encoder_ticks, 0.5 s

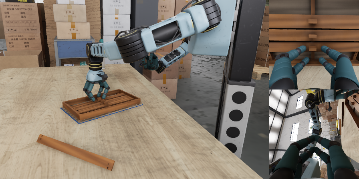R joints 9 55 -56 111 0 50 -130, 327 -35 185, 13 93 34, -16 36 -92, 0, tips 19 -3 130, 19 5 131, -19 5 130, -19 -3 130. L joints 65 35 -80 81 -111 82 100, 522 174 35, 1 1 -100, 59 81 1, 37, tips 19 25 131, 19 -28 130, -19 -21 131, -19 21 131. Torso joints 679. Base. Camera 88 1083 411, 25 -91 -32, -96 -27 2
2148,2679,1406,3315,2053,2615,564,0,19,-3,130,19,5,131,-19,5,130,-19,-3,130,2783,2442,1136,2968,791,2978,3186,37,19,25,131,19,-28,130,-19,-21,131,-19,21,131,679,0,0,2048

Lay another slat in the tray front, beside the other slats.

2148,2679,1406,3316,2054,2615,564,0,19,11,122,19,-17,118,-19,-16,118,-19,17,117,2816,2461,1156,3010,813,3027,3200,25,19,20,130,19,-21,130,-19,-16,129,-19,16,129,679,0,0,2048
